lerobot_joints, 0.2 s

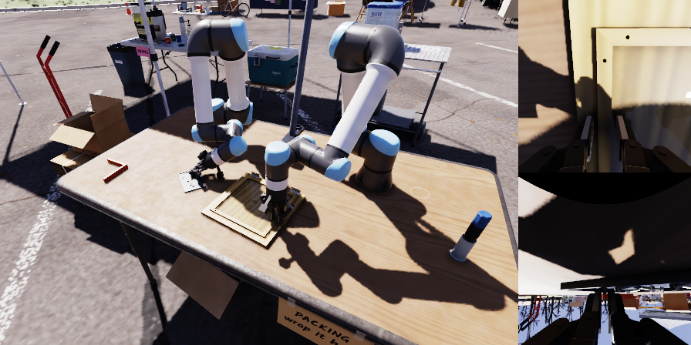R joints 27 20 144 149 144 -73, 372 -333 26, 24 -79 -57, 96 29 0, 6. L joints 19 16 121 137 90 -167, 476 139 42, 0 0 -100, -11 -99 0, 24. Camera 1122 430 773, -70 -39 -60, -47 88 -3
{"right_j1.pos": 26.8, "right_j2.pos": 19.8, "right_j3.pos": 143.6, "right_j4.pos": 149.1, "right_j5.pos": 144.5, "right_j6.pos": -73.0, "right_grip.pos": 7, "left_j1.pos": 18.6, "left_j2.pos": 16.3, "left_j3.pos": 121.1, "left_j4.pos": 137.2, "left_j5.pos": 90.0, "left_j6.pos": -167.4, "left_grip.pos": 28}

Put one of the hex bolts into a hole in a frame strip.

{"right_j1.pos": 26.8, "right_j2.pos": 16.6, "right_j3.pos": 143.2, "right_j4.pos": 145.5, "right_j5.pos": 144.4, "right_j6.pos": -72.9, "right_grip.pos": 7, "left_j1.pos": 18.5, "left_j2.pos": 14.7, "left_j3.pos": 120.5, "left_j4.pos": 135.1, "left_j5.pos": 90.0, "left_j6.pos": -167.6, "left_grip.pos": 47}
